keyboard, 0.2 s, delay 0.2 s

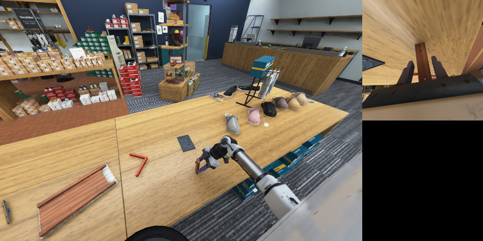R 101 638 388, -61 79 -8, 14 0 -99, 45. Base. Head -26 38. Camera 703, 0 61 79, 100 0 0

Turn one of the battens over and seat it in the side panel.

> d1 k1 j6
